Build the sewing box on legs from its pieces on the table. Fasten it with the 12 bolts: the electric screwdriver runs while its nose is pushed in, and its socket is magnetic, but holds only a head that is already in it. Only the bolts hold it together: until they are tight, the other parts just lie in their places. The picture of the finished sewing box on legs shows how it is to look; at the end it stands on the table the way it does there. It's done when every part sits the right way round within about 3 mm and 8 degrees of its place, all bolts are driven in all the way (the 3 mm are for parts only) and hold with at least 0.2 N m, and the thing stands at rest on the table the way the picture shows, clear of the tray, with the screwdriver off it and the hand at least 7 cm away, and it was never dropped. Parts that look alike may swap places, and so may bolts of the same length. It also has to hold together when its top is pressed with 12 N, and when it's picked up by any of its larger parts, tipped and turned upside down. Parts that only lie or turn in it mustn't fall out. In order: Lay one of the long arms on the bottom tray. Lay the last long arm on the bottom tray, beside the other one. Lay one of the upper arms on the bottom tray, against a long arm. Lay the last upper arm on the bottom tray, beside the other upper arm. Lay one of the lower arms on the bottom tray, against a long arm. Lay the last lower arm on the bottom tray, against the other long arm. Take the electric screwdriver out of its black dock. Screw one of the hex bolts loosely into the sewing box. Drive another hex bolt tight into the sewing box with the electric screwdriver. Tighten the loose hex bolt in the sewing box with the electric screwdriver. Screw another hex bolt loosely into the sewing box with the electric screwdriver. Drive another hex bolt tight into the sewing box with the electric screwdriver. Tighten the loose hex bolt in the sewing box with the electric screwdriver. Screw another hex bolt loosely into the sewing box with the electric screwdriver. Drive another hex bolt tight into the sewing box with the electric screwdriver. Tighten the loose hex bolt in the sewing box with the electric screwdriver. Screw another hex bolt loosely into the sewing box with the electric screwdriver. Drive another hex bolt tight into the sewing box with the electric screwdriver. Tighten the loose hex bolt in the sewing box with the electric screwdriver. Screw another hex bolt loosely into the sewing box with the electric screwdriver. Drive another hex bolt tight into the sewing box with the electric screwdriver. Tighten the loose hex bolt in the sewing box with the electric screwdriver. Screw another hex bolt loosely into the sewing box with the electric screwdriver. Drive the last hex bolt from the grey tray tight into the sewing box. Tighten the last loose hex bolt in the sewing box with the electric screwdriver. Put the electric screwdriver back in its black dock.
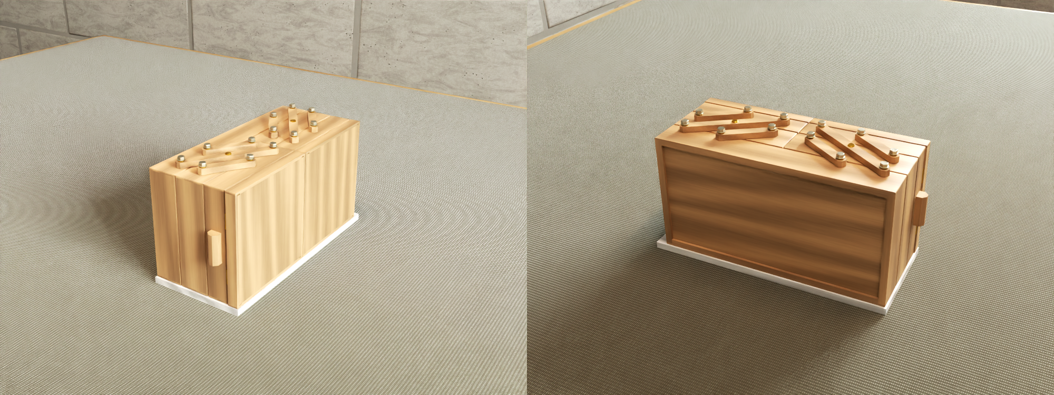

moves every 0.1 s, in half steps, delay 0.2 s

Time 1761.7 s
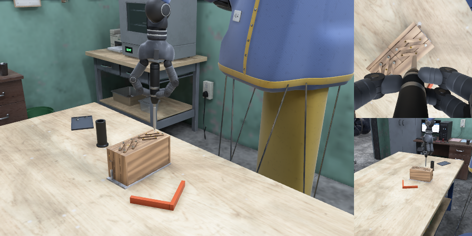C522 R482582508495600494600506506016t500476659i515516659m485513660e433462600

hold
hold
hold
hold
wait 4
